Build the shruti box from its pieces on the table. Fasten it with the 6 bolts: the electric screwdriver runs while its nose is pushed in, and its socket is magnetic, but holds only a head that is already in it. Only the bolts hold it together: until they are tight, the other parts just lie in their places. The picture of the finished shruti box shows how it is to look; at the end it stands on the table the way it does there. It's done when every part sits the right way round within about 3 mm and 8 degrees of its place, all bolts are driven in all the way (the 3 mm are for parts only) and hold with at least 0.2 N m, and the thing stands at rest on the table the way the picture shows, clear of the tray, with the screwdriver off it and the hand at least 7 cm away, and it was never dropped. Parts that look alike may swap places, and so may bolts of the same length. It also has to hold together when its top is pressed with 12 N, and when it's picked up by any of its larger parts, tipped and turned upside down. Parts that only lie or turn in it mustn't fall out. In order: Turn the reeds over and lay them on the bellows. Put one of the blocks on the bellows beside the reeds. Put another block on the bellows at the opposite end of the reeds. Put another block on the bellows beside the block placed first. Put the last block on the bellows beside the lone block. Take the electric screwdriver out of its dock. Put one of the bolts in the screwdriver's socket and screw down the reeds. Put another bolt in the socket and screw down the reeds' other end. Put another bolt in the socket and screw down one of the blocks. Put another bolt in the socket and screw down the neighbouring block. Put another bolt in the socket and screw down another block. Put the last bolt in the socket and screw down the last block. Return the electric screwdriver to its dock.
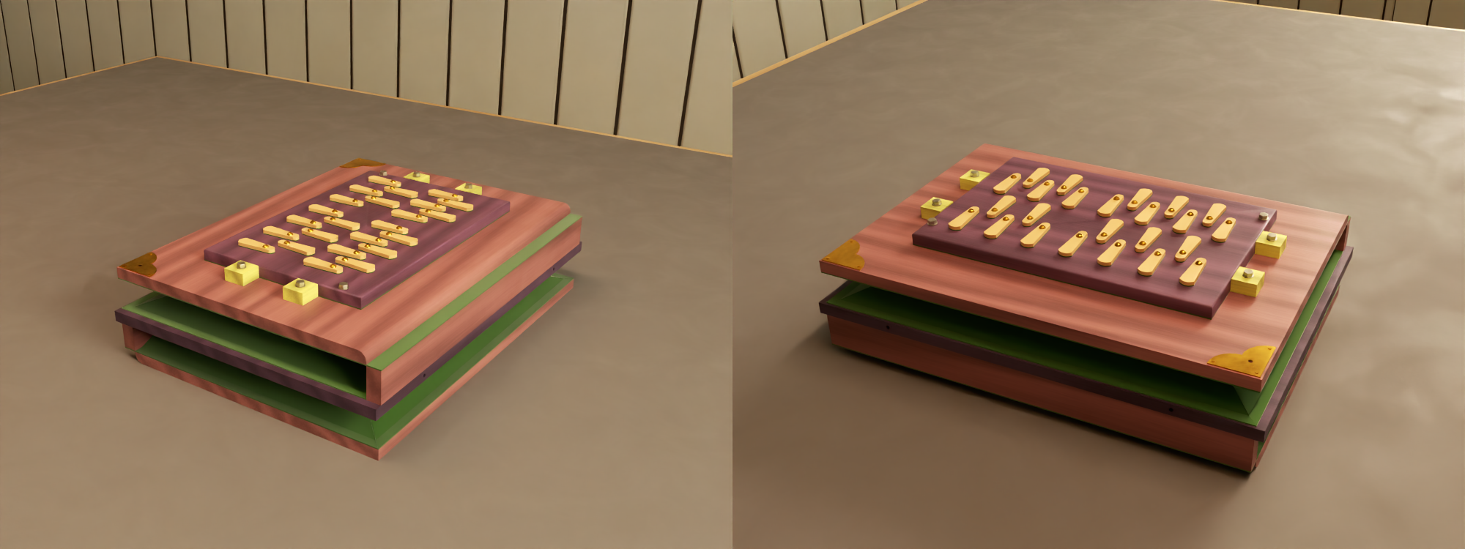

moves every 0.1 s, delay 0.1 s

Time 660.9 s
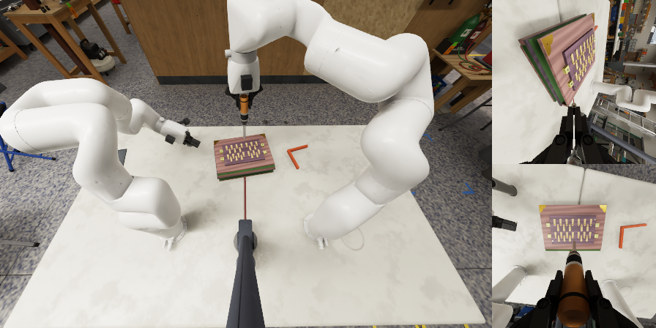C558 R497596375500600499598500519031e569556301 L440654376585548479545412484002e412558309

L535500503529514484500
L534501502529513484500
L535501502529513484500
L535501502530511484500
L536501502531511483500e509506513
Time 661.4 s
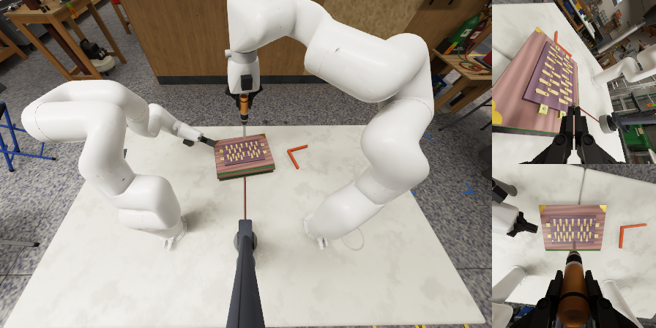C558 R497596375500600499598500519031e569556301 L460655377591533477508428431002e415560315

R494499502 L535502502531510483500
R487499503 L535501502530508483500
R481499504 L532501502529506484500
R480498505 L531501501527506485500
R484500504 L523501502521504489500
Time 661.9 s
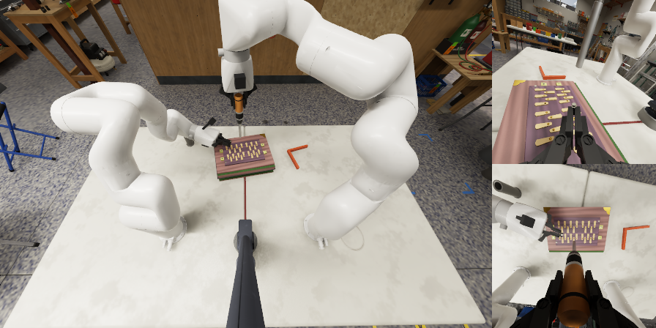C558 R491596377500600499598500519031e566557305 L479655378595517476479480404002e419564322

R490502502 L516500501514502493500
R496502502 L507500501508500496500
R499502501
R500502500
hold
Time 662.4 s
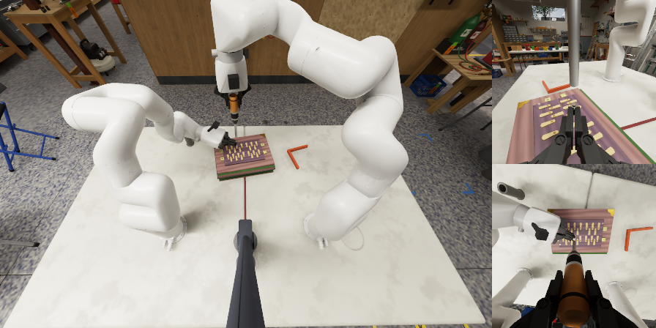C558 R487598378500600498598500519031e562559309 L485655378596512476476500403002e420566325

hold
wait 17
R500504500
R499509500
R499513500
R499511500
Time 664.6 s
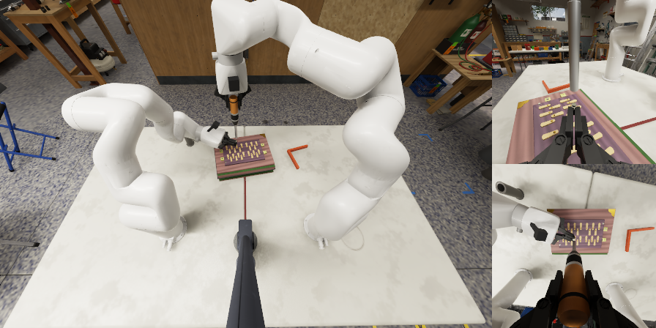C558 R487600378500600498598500519031e563559308 L485655378596513476476500403002e420566325

R500508500
R500505500
R500502500
R500502500
hold
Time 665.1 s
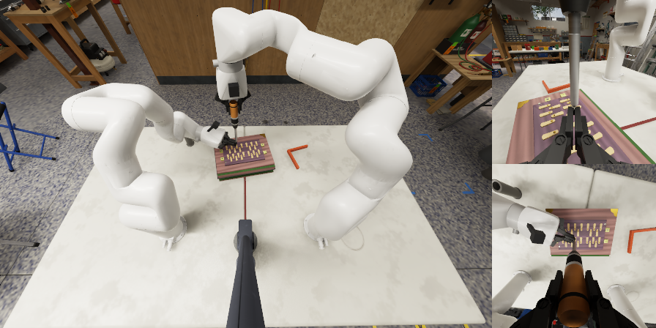C558 R487604378500600499598500519031e564558307 L485655378596513476476500403002e420566325

R500500500
L500499501
hold
hold
hold
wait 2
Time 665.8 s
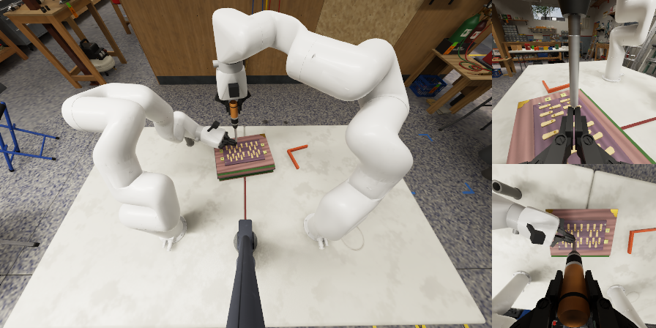C558 R487604378500600499598500519031e564558307 L485655379596513476476500403002e420566325

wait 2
R500500500500502500500
R500500500500506500500
R500500500500514500500
R500500500500526500500
R500501500500536500500
R501500500500541500500
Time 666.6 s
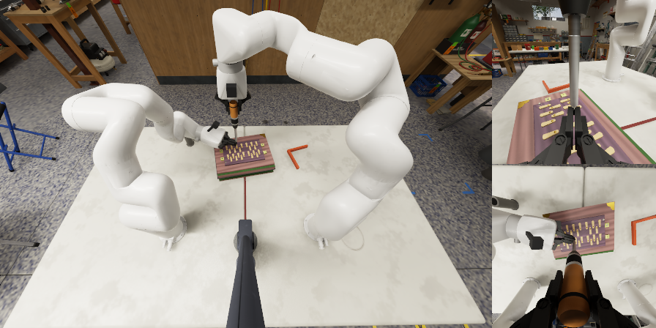C558 R487605378500600499600500496031e564558307 L484655379596513476476500403002e420566325

R501500500500543500500
R500500499500543500500
R500499499500543500500
R500499500500543500500
R500500500500537500500
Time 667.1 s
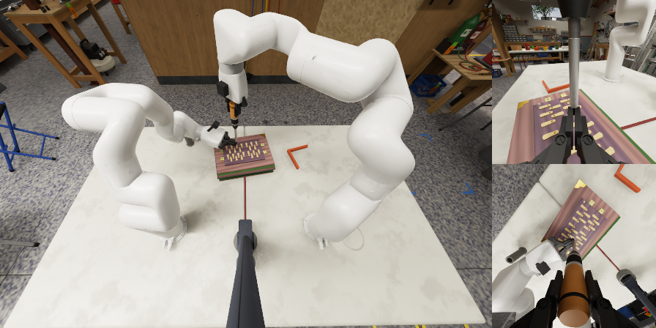C558 R487605378499600500568501426031e564558305 L485655379596513476475500403002e420566325

R500500500500520500500
hold
hold
hold
hold
hold
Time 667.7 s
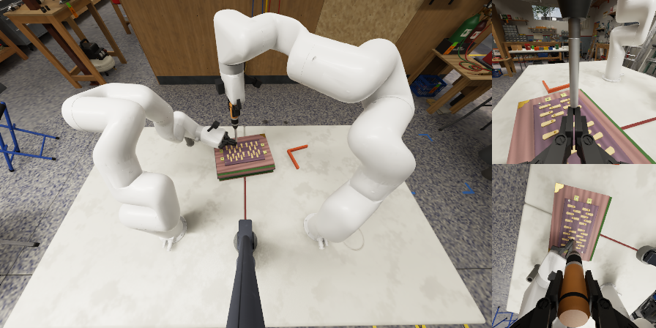C558 R488605378499600500539500408031e564558305 L485655379596513476476500403002e420566325

hold
hold
hold
hold
R500499500
R500498500
hold
R500498500
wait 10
L500501500500500500514
L500501500500500500504
L497500500
L492498501
R502498500500499500500 L484495504
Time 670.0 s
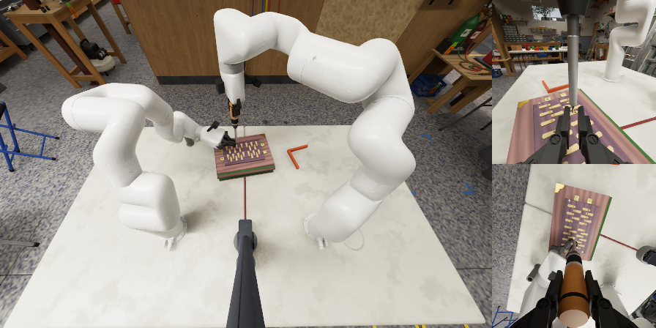C558 R488604378499600500539501408031e564558305 L484655378596512476476500403010e420566325

R504496500499496500500 L477492507
R509496500500490500500 L473485506500499500530
R516500500500482500500 L477477502500497499500
R524503500500475500500 L485469496500494497500
R529504501500471500500 L491463491500491496500
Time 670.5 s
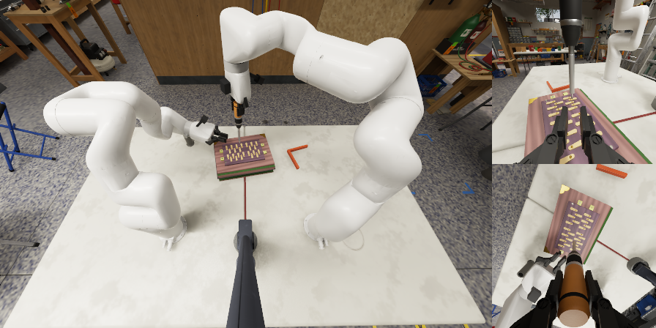C558 R493604378499600500557500418031e566557303 L472647380597512479479500402022e416563322

R531505500500468500500 L497463487499489495500
R531508500500467500500 L498469485499488494500
R531510500500467500500 L498479486499489493500
R530511500500467500500 L498487490500492495500
R531512501500468500500 L499495494500496497500
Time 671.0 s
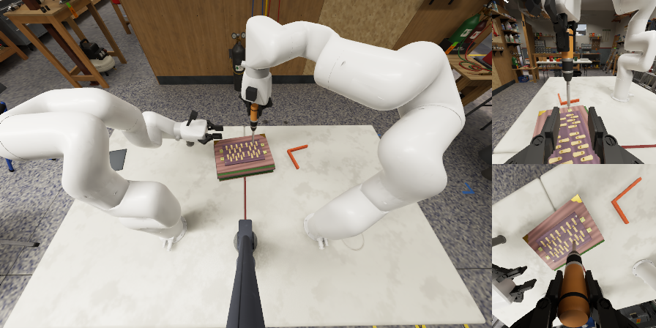C558 R509609378499600499594501466031e574554295 L470631373600501499499500400040e414555301

R531513501499469500500 L499498498
R526512500499472500500 L500500499499500499500
R521510500500478500500
R512507499500486500500
R506504499500493500500
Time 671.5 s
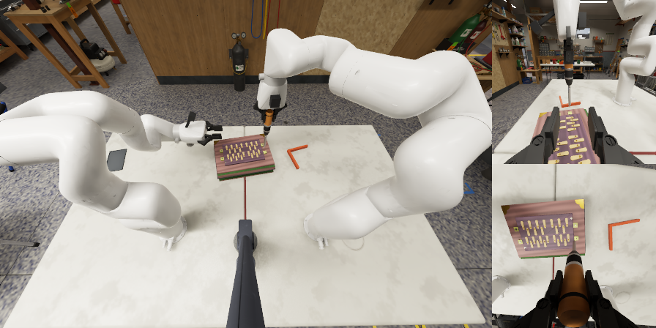C558 R523615378499600498599501515031e579553288 L470630373600499501501499400040e414554298

R502504500
R500502500
R499502500
hold
hold
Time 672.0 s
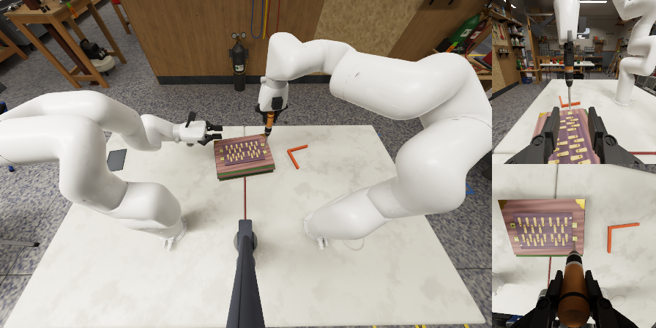C558 R524617378500600498598501518031e579553288 L470630373600499501501499400040e414554298

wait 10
R501500500
R501502500
R502504500
R502504501
R501504501
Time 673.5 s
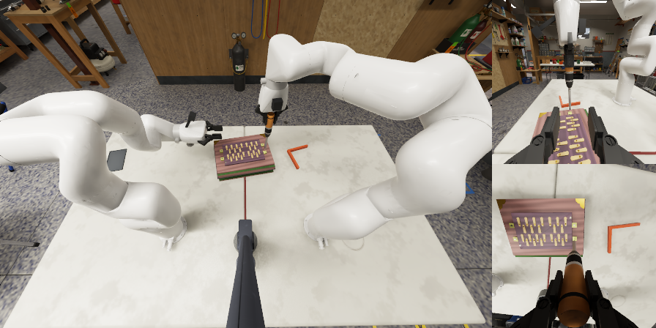C558 R524619378500600498598501518031e579553287 L470630373600499501501499400040e414554298

R501504500
R500505500
R500504500
R500504500
R500504500
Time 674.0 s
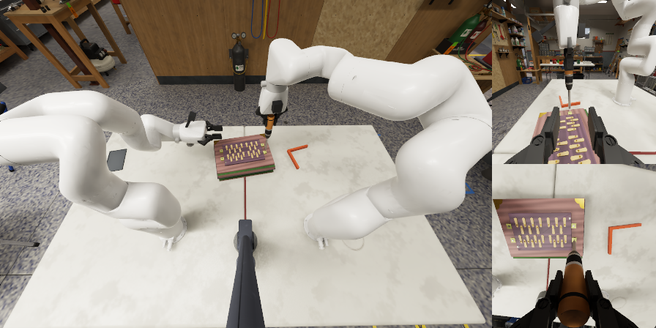C558 R525621378500600498598501518031e579553288 L470630373600499501501499400040e414554298

R500503500
R500503499500499500500
R500502500
R500500500
R500501500
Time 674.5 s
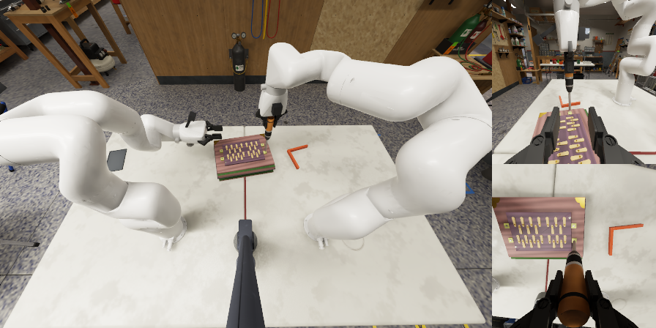C558 R525623378499600498598501519031e579553287 L470630373600499501501499400040e414554298

R500501500
R500501500
R500501500
R499501500
R498501500
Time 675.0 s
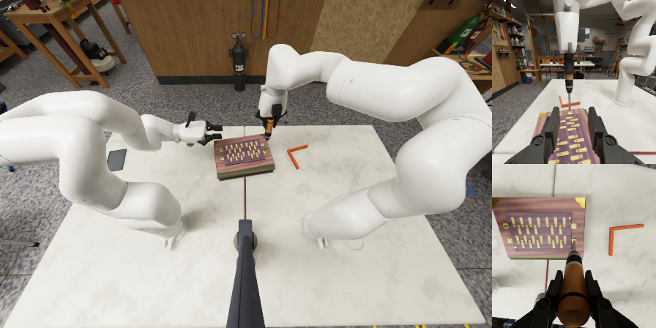C558 R525624378499600498598501519031e579553288 L470630373600499501501499400040e414554298

R498502499
R499502500
R500502500
R500502500
R500499500
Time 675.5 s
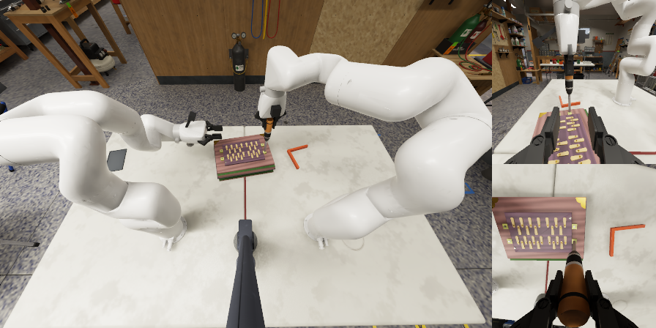C558 R524626378500600498598501519031e579553288 L470630373600499501501499400040e414554298

hold
hold
hold
hold
hold
R500499500
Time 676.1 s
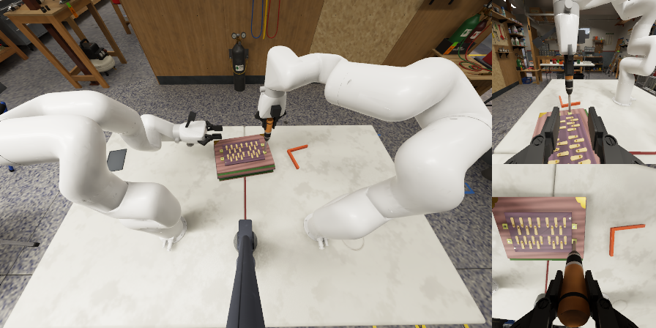C558 R524626378500600498598501519031e579553288 L470630373600499501501499400040e414554298

hold
hold
hold
hold
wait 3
R500502500
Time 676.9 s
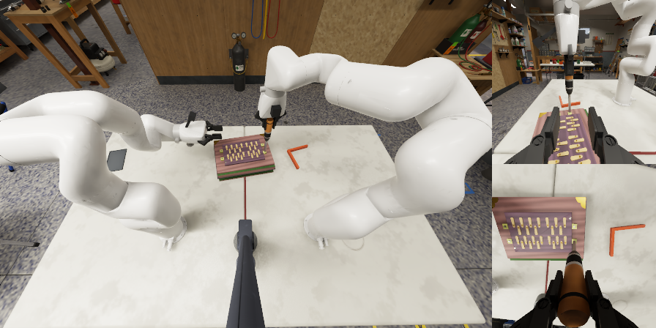C558 R524626378500600498598501519031e579553288 L470630373600499501501499400040e414554298

R500504500
R500506499
R501507499
R501506499
hold
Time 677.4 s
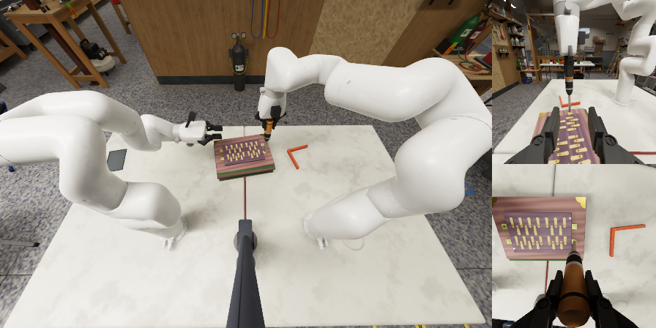C558 R524626378500600498598501519031e579553288 L470630373600499501501499400040e414554298

R500506499
hold
R500506499
hold
R501506499
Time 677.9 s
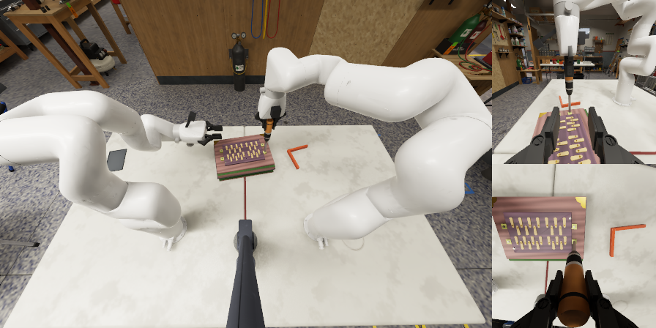C558 R524627378500600498598501519031e579553288 L470630373600499501501499400040e414554298

hold
hold
R500506499
hold
hold
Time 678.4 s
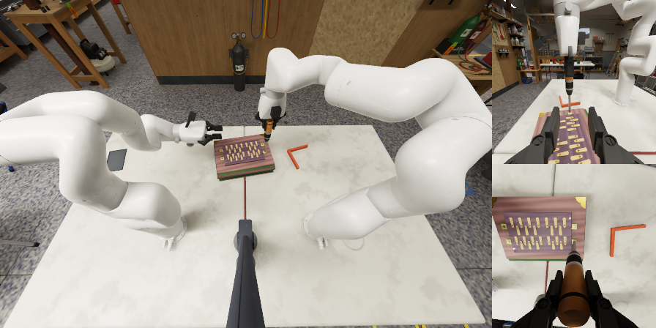C558 R524627378500600499598501519031e579553288 L470630373600499501501499400040e414554298

R500506499
hold
hold
hold
hold
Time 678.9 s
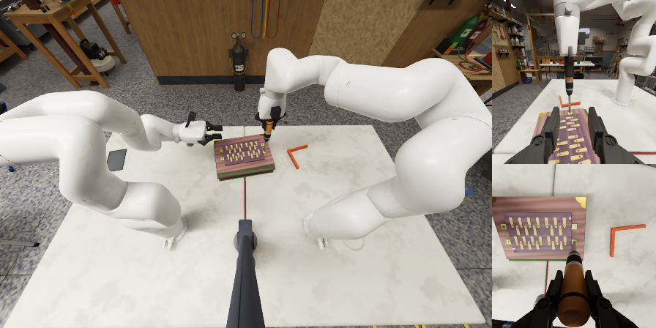C558 R524627378500600499598500519031e579553288 L470630373600499501501499400040e414554298

R501506499
hold
hold
R501506499
hold
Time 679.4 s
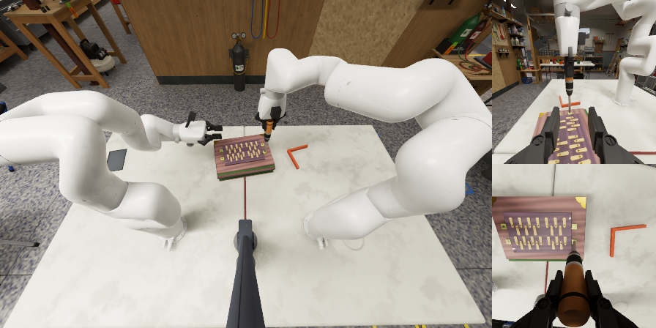C558 R524627378500600499598501519031e579553288 L470630373600499501501499400040e414554298

R501507499
hold
hold
R501506499
hold
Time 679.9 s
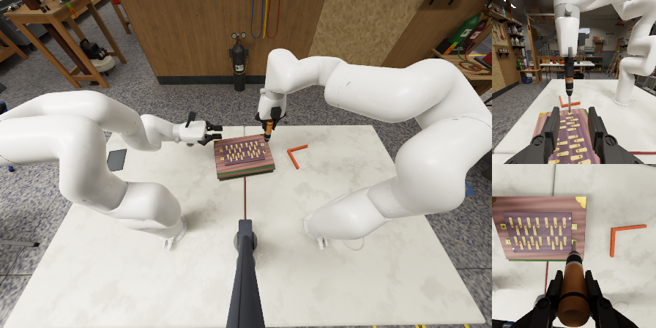C558 R524627378499600499598501519031e579553288 L470630373600499501501499400040e414554298

hold
R501507499
hold
hold
hold
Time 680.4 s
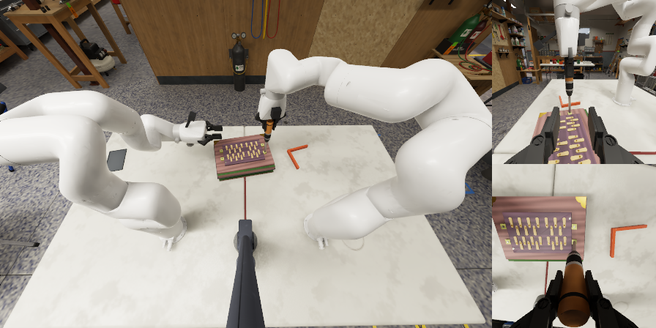C558 R524628378499600499598501519031e579553288 L470630373600499501501499400040e414554298

hold
hold
R501507499
hold
hold
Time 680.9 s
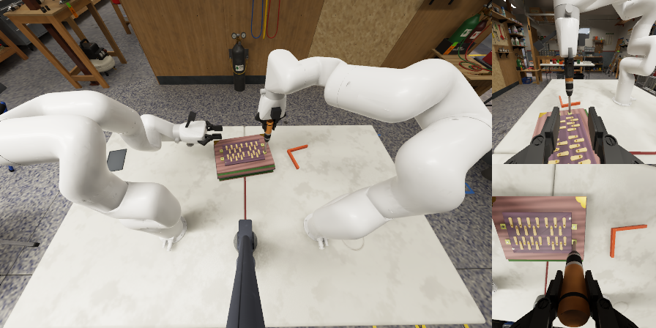C558 R524628378499600499598501519031e579553288 L470630373600499501501499400040e414554298

hold
hold
R501507499
hold
hold
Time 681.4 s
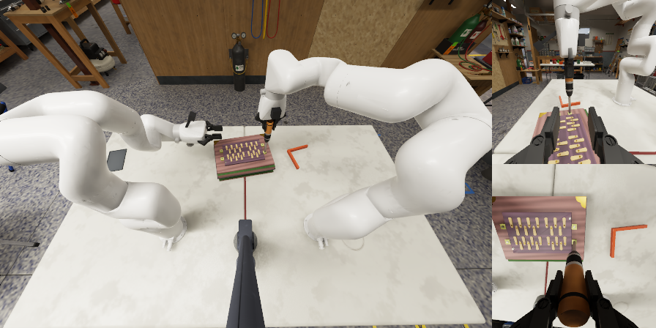C558 R524628378499600499598501519031e579553288 L470630373600499501501499400040e414554298

hold
hold
R501507499
hold
hold
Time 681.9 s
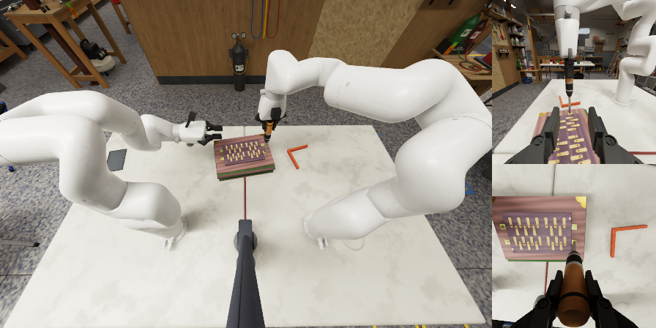C558 R524628378499600499598501519031e579553288 L470630373600499501501499400040e414554298

hold
hold
hold
Re496500497
hold
